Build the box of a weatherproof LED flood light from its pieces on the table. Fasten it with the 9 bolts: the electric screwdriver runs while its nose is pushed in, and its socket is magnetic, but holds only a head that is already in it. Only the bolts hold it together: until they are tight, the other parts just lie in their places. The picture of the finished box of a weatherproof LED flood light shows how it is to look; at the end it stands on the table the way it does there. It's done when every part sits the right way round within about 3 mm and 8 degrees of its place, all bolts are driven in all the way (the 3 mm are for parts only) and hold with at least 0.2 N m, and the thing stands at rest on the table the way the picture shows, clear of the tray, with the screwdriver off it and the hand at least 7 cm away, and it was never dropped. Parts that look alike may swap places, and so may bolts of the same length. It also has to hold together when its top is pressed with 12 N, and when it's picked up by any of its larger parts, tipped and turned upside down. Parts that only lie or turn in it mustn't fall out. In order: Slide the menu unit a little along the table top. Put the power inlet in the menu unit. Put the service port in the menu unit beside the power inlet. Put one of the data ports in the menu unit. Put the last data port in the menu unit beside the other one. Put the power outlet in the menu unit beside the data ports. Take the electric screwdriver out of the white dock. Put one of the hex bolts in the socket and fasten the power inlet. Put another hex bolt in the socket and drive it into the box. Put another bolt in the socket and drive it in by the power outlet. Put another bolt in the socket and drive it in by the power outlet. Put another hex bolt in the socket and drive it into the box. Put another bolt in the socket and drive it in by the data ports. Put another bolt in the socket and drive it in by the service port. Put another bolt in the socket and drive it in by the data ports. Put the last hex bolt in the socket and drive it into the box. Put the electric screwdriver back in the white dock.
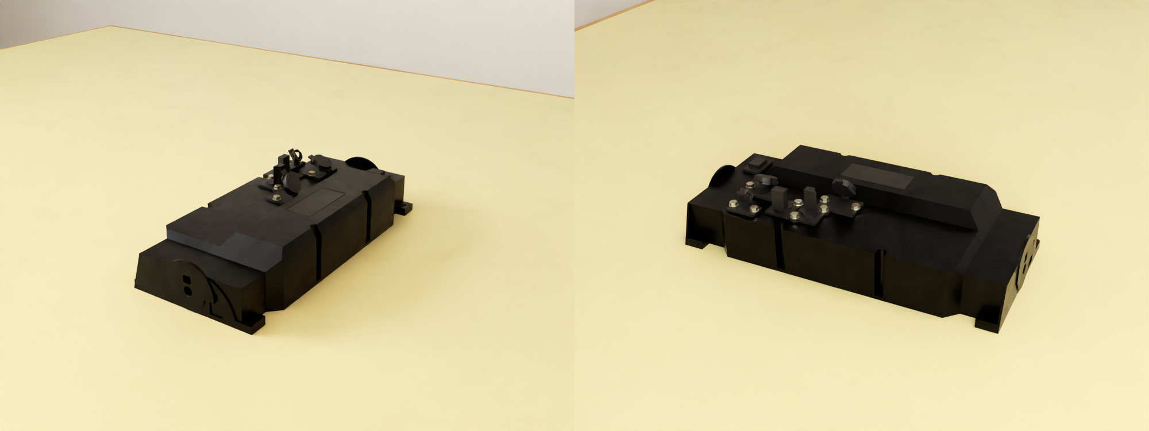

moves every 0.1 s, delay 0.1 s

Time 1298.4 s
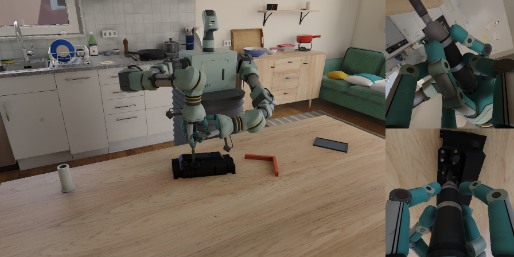C525 R499624491501600501526499597031t500476646i520512646m480511646e437572525 L500615493402510485515500401020t500529645i507490642m491491643e584612568

Ri474485484m523487486
Rm522487486
Ri475485484
R500498502 L500499502
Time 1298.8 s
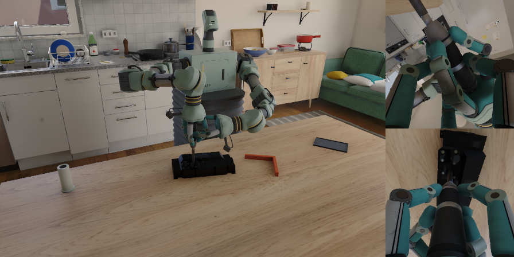C525 R499624491501600500526499597023t500479645i518510645m485509644e437572525 L500615493402510485515500401020t500529645i507490642m491491643e584612568

R500495502 L500496503
R501494502 L501494503
R501495502
R501496502501500500500m522487485 L501497502
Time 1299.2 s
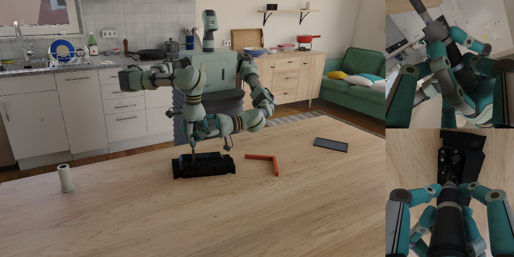C525 R499623491501600501526499597023t500478645i518510645m485509644e437572525 L500614493402510485515500401020t500530645i507491642m491491642e585612568

hold
hold
Ri476484484
hold
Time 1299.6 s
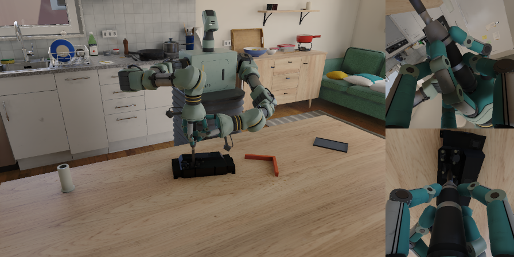C525 R499623491501600501526499597023t500478645i518510645m485508644e438571525 L500614493402510485515501401020t500529645i507490643m491491642e585612568

hold
hold
Lt500474488i502516496m503516494
Lt500488496i500506499m502505498
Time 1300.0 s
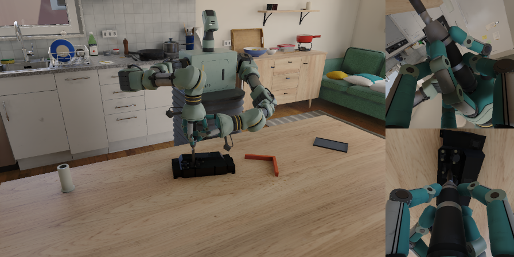C525 R499623491501600501526499597023t500478645i518510645m485508644e438571525 L500614493402510485515501401020t500529645i507490643m491491642e585612568

Lt500501500i501500500m499500500
Lt500502500i502499500m498499500
Lt500503500i503499500m497499500
Lt500503500i504499501m496499501
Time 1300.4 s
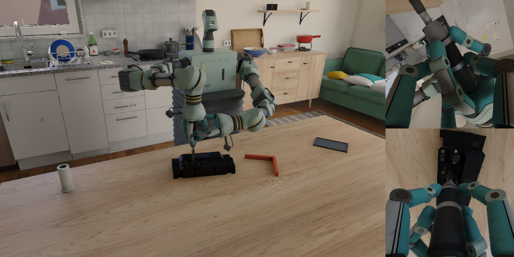C525 R499623491501600501526499597023t500478645i518510645m485508644e438571525 L500614493402510485515501401023t500531646i507489643m491489642e585612568

Lt500508500i517494502m483494502
Li522493503m481493503
Lt500504501i518494503m484495503
Lt500498501i510497502
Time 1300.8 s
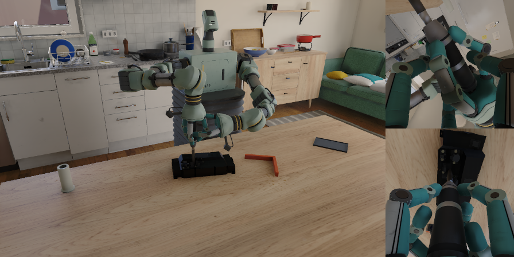C525 R499623491501600501526499597023t500478646i518510645m485508644e438571525 L500614493402510485515500401043t500538646i520485644m479485644e585612568

Lt500495500m496499501
Ri476484484 Lt500496500
Lm497500501
hold
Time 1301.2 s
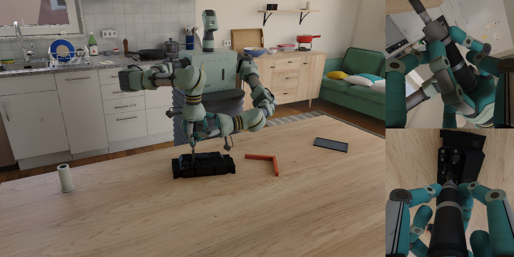C525 R499623491501600501526499597023t500478646i518510645m485508644e438571525 L500614493402510485515500401053t500535646i530482646m471483646e585612568

hold
Lm498500500
hold
Rm521487485
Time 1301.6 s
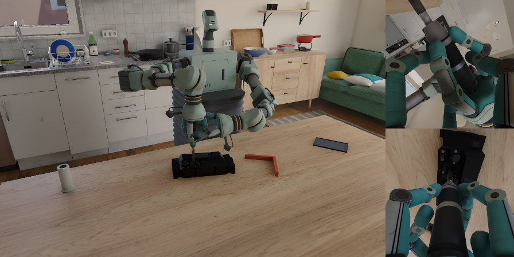C525 R499623491501600501526498597023t500478646i518510645m485508644e438571525 L500614493402510485515500401053t500535646i530482646m470483647e585612568

hold
hold
Ri476483483
hold
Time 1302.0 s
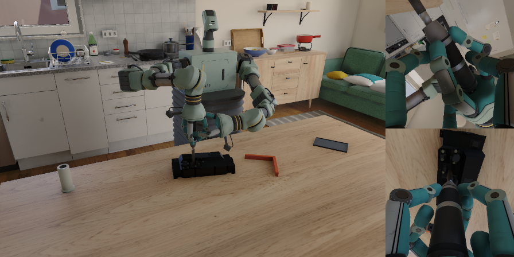C525 R499623491501600501526498597023t500478646i518510645m485508644e438571525 L500614493402510485515500401053t500535646i530482646m470483647e585612568

Ri476483484 L501498503m498499500
R500498502 L502498503
L506498504
R500499502 L510497504
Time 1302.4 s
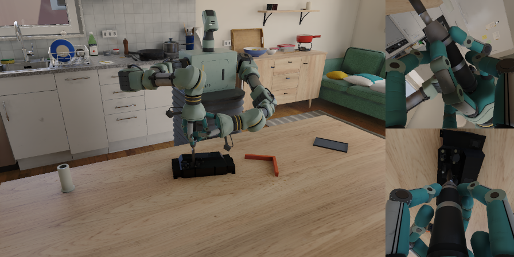C525 R499623491501600501526499597023t500478646i518510645m485508644e438571525 L500614493402510485515500401054t500535646i530482646m469482647e585612568

L514497504m499500500
L516497504m500500501
L520496505m501500500
L528496507
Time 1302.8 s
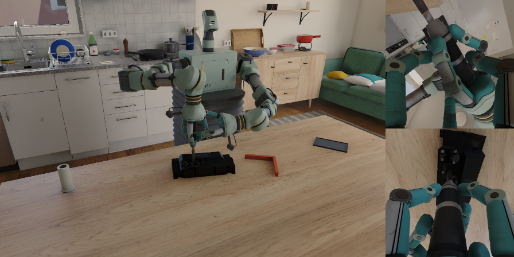C525 R499623491501600501526499597023t500478646i518510645m485508644e438571525 L504614494402510485515500401055t500535646i530482646m468482647e588612569

R501498503499500501500 L535495508
R502498506496500501500 L539495508
R504498511492500502500 L534495508
R504498515488500503500 L527495507
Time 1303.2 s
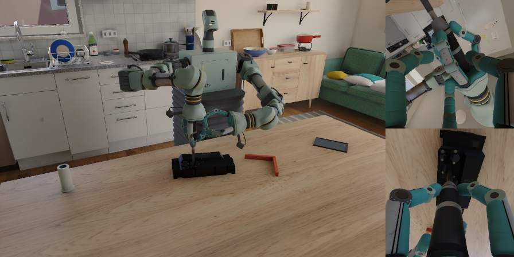C525 R499623492500600500526500597023t500478646i518510645m485508644e437571525 L514613495402510485516500401054t500535646i530482646m469482647e597613571

R505499519485500505500 L516495505
R506500521483500506500 L509496504
R506501521482500505500i477483483
R506501521483500505500
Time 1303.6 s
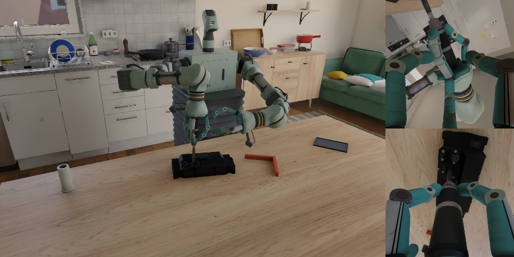C525 R501623496495598483525517595023t500478646i518510645m485508644e436571526 L522612497402510485515500401054t500535646i530482646m469482647e602613573

R505501519485500504500 L500499502
R505501515488500504500
R504500511492500502500
R503497507
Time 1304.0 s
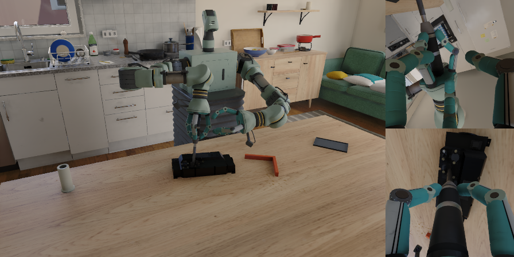C525 R502624502490593465524536590023t500478646i518510645m485508644e438570525 L522612497402510485515500401054t500535646i530482646m469482647e602613573

R502492505i477482484
R501486504501500500500t501523488m521487486
R501481501502500500500
R500478498504500499500t501522488i477482483
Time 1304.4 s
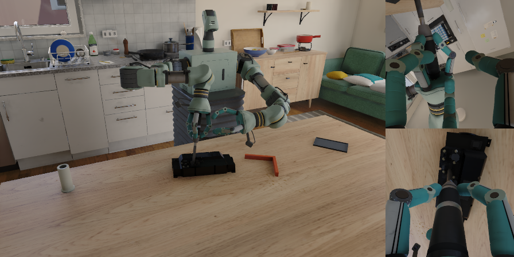C525 R502623503489592462524539589023t500478646i518510645m485508644e439569525 L522612497402510485515500401054t500535646i530482646m469482647e602613573

R499483497504500499500t501522488
R499489497
hold
R500497501
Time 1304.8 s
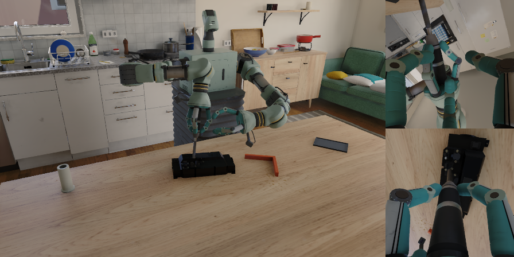C525 R502618502490593466524536590023t500478645i518510645m485508644e438566525 L522612497402510485515500401054t500535646i530482646m469482647e602613573

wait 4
Rt501523488
Rt501523488
Rt501523488
Rt501523488
Rt501523488
Rt501523488
Rt501523488
Rt501523488m520488486
Rt501523488
Rt501523488
Rt501523488
Rt501523488
Rt501523488
Rt501523488
Rt501523488
Rt501523488
Rt501523488
Rt501523488m520487487
Rt501523488
Rt501523488
Rt501523488
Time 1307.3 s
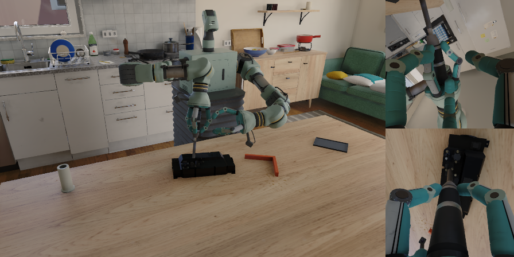C525 R502618502490594466524535590023t500478646i518510645m485508644e438566525 L522612497402510485515500401054t500535646i530482646m469482647e602613573

Rt501523488
Rt501523488
Rt501523488i477481483
Rt501523488
Rt501523488
Rt501523488
Rt501523488
Rt501523488
Rt501523488
Rt501523488m519488487
Rt501523488
Rt501523488
Rt501523488
Rt501523488
Rt501523487
Rt501523487i476481482
Rt501523487
Rt501523488
Rt501523488
Rt501523488
Rt501523488
Rt501523488
Rt501523487
Rt501523487
Rt501523488
Rt501523488
Rt501523488
Rt501523487
Rt501523487
Rt501523487
Rt501523488
Rt501523488
Rt501523488
Rt501523488
Rt501523488
Rt501523488
Rt501523488
Rt501523488m518488488
Rt501523488
Rt501523488
Rt501523488
Rt501523488
Rt501523488
Rt501523488
Rt501523488
Rt501523488
Rt501523488
Rt501523488
Rt501523488
Rt501523488
Rt501523488
Rt501523488
Rt501523488
Rt501523488
Rt501523488
Rt501523488
Rt501523488
Rt501523488
Rt501523487
Rt501523487
Rt501523487
Rt501523487
Rt501523487
Rt501523487i476480481
Rt501523487
Rt501523488
Rt501523488
Rt501523488
Rt501523488
Rt501523487
Rt501523487
Rt501523488
Rt501523488
Rt501523488m517488488
Rt501523488
Rt501523488
Rt501523488
Rt501523488
Rt501523488
Rt501523488
Rt501523488
Rt501523488
Rt501523488
Rt501523488
Rt501523488
Rt501523488m517488489
Rt501523488
Rt501523488
Rt501523488
Rt501523488
Rt501523488
Rt501523488
Rt501523488
Rt501523488
Rt501523488
Rt501523488
Rt501523488
Rt501523488
Rt501523488
Rt501523488
Rt501523488
Rt501523488
Rt501523488m517489489
Rt501523488
Rt501523488
Rt501523488
Rt501523488
Rt501523488
Rt501523488
Rt501523488
Rt501523488
Rt501523488
Rt501523488
Rt501523488
Rt501523488
Rt501523488
Rt501523488
Rt501523488
Rt501523488i475479480
Rt501523488
Rt501523488
Rt501523488
Rt501523488
Rt501523488m516489489
Rt501523488
Rt501523488
Rt501523488
Rt502523488
Rt502523488
Rt502523488
Rt502523488
Rt502523488
Rt502523488
Rt502523488
Rt502523488
Rt502523488
Rt502523488
Rt502523488
Rt502523488
Rt502523488
Rt502523488
Rt502523488
Rt502523488
Rt502523488
Rt502523488
Rt502523488
Rt502523488
Rt502523488
Rt502523488
Rt502523488
Rt502523488
Rt502523488
Rt502523488
Rt502523488
Rt502523488
Rt502523488
Rt502523488m516489490
Rt502523488
Rt502523488
Rt502523488
Rt502523488
Rt502523488
Rt502523488
Rt502523489
Rt502523489
Rt502523488
Rt502524487
Rt502524487
Rt502523488
Rt502523488
Rt502523488
Rt502523488
Rt502523487
Rt502523487
Rt502523488
Rt502523488
Rt502522488
Rt502522488
Rt502523488
Rt502523488
Rt502523488
Rt502522488
Rt502522488
Rt502523488
Rt502523488i475478480
Rt502523488
Rt502522488
Rt502522489
Rt502522489
Rt502522488
Rt502523488
Rt502523488
Rt502523488
Rt502522488m515490490
Rt502522488
Rt502523488
Rt502523488
Rt502523488
Rt502523488
Rt502523488
Rt502523488
Rt502523488
Rt502523488
Rt502523488
Rt502523488
Rt502523488
Rt502523488
Rt502523488
Rt502523488
Rt502523488
Rt502523488
Rt502523488
Rt502523488
Rt502523488 L503498504501500499500
Rt502523488 L508499507502500497500
Rt502523488 L518499514505499492500t500499500i499501500m502501500
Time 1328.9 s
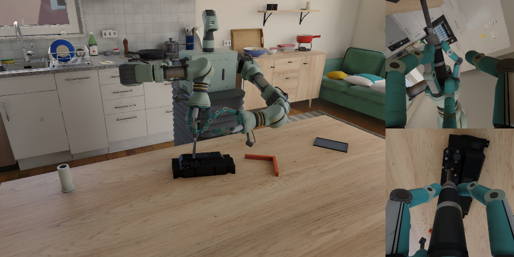C525 R502618502490594466524535590023t500478646i518509645m485508644e438566525 L522612497402511485515501401054t500535646i530482646m469482647e602613573

Rt502523488 L528499523509498487500t500495499i495504499m506504498
R501497502t502523488 L536499531512498483500t500492498i490506497m511507497
Rt502523488 L542501535514497481500t500490497i487508496m513508496
Rt502523488 L545502537515496479500t500491498i489506497m511506497
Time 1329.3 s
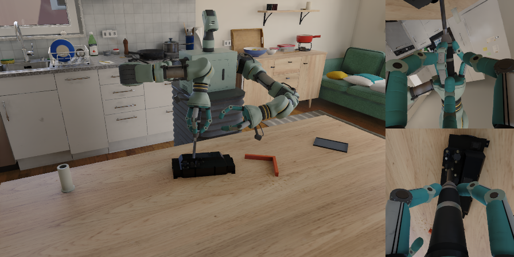C525 R502618502490594466524535590023t500478646i518509645m485508644e438566525 L532613504405527485518509402040t500529645i524486645m476486645e614608577

Rt502523488 L547501538515495479500t500504502i506497503m494497503
Rt502523488 L546500539515495478500
Rt502523488 L546499538515494478500
Rt502523488 L545499537515494478500m496497501
